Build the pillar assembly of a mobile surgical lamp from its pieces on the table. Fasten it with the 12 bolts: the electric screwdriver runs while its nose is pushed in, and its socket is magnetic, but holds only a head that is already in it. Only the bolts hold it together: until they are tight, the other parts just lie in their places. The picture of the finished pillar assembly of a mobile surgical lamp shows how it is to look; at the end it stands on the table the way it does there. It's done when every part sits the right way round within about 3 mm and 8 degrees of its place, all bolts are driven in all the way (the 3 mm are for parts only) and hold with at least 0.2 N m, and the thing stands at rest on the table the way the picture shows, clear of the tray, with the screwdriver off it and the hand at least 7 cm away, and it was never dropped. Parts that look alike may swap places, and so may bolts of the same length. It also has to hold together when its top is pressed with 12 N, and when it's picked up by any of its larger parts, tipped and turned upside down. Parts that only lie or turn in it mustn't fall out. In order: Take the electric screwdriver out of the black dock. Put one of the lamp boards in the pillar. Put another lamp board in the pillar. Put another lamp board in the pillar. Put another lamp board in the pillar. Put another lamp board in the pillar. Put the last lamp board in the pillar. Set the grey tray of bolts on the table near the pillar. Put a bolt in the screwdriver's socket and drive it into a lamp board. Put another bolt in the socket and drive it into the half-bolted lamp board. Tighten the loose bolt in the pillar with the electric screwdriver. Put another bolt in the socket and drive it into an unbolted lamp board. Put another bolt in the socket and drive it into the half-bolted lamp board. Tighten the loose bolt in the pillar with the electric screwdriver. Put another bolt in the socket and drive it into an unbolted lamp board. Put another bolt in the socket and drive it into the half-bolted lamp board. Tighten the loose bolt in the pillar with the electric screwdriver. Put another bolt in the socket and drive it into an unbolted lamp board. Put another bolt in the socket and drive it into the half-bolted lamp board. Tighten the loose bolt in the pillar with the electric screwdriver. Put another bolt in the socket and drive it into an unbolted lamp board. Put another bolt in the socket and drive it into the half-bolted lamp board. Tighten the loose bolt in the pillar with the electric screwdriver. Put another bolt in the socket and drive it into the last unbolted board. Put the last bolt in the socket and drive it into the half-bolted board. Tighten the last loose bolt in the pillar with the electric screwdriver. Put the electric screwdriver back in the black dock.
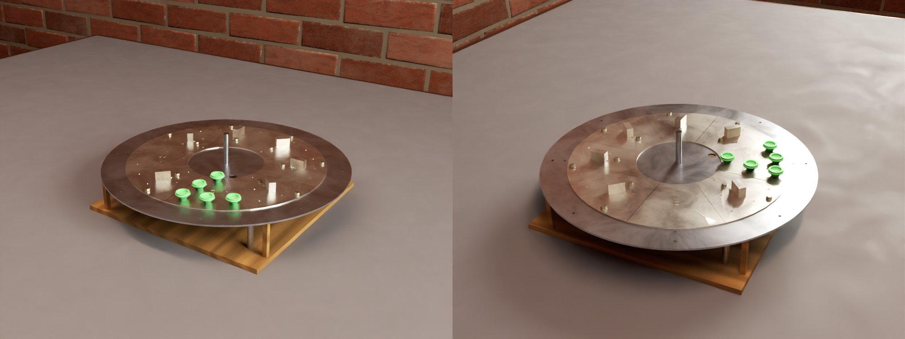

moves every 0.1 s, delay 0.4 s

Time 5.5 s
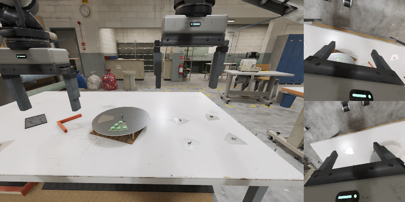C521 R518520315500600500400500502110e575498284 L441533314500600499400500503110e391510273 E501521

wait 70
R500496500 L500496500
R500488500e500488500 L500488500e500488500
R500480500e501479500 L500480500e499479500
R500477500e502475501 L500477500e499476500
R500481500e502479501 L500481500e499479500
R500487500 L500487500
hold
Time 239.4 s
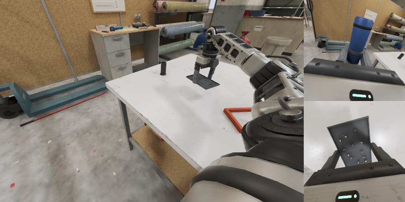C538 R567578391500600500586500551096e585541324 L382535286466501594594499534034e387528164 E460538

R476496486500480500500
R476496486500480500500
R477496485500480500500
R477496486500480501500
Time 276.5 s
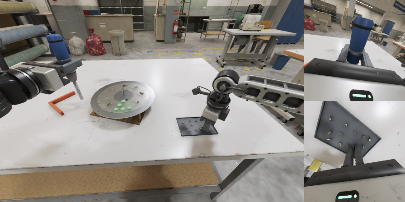C538 R555601328500600500563500577008e611543282 L439536344528501596596498472034e371528242 E496538

L532511500492501474500
R500499500 L534512500491501473500
R500497499 L533511501491500472500
R500490499500499500500 L532511501492500472500e517508533
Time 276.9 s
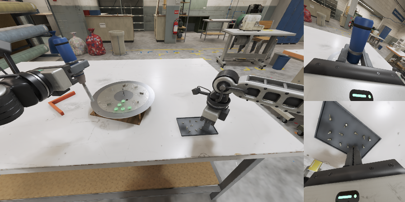C538 R555601328500600500563500577002e611543282 L447538344528501596593474473034e373528250 E496538

R499482500500498500500e501491501 L532512501492501472500
R495474499500495500500 L532512501492501472500
R489468498500493500500 L532511500492501472500
R481468496500492500500 L532511499492501474500
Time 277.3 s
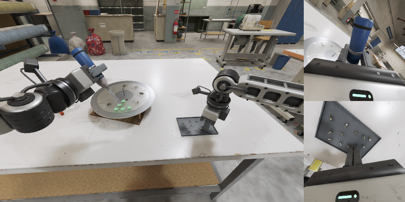C538 R555599328500600500563500578002e611542282 L461543344529502596574436479034e379530264 E496538

R474468495500491500500 L532510499493501477500
R469469495500491500500 L529509498495500483500
R467471495500491501500 L526508497496500488500e522513519
R466471496500490501500 L521507496498500493500
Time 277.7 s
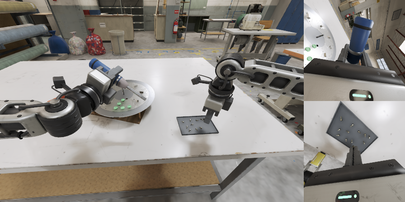C538 R551586327500600500556500583002e609536285 L475547344531501595542410487034e388537276 E496538

R466471496500490500500 L517505496
R468474496500491500500 L512503496
R472478495500493500500e479483512 L508502497
R480483496500495501500e485481507 L504501498
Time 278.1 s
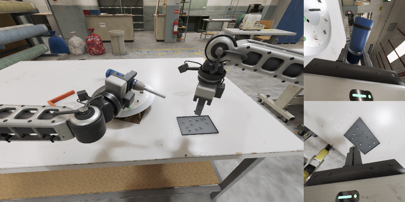C538 R537573325500600500543500590002e600531292 L486551343531501595524403493034e398544284 E496538

R486488497500496501500
R493494498e495492501
hold
hold
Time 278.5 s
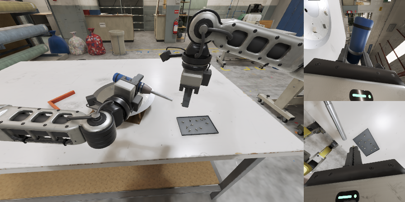C538 R525564324500600500533500594002e591526298 L490554342531500595523403493034e401546287 E496538

R500500500
hold
hold
hold
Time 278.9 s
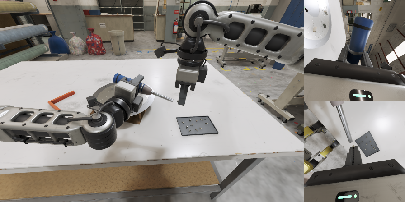C538 R523562323499600500532500595002e590523298 L490553342531501595523403493034e401546287 E496538

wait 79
R499500500
R497500500
R494500500
R493499500
R494498500
R496498500
R496499501
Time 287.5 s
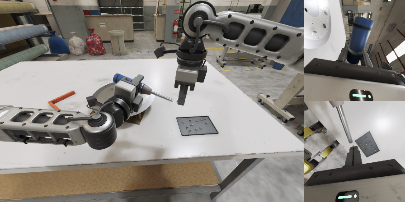C538 R522562323499600500532500595002e589523299 L490553342531501595523403493034e401546287 E496538

R497499501
R496499501
R496498501
R495498501
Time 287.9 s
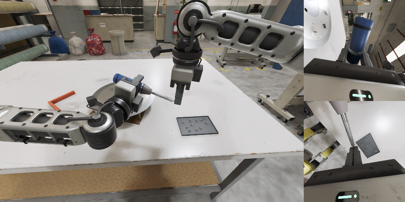C538 R520562323499600500532500595002e587522300 L490553342531501595523403493034e401546286 E496538

R494498501 L503500499
R494498501
R495498501
hold
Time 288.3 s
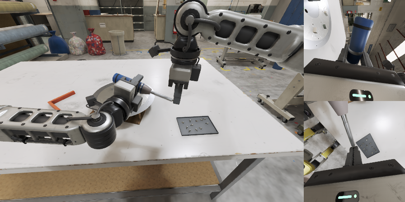C538 R519562324500600500532500595002e586522300 L489553342531500595523403493034e401546286 E496538

hold
R498499500
R500500499
R501499499
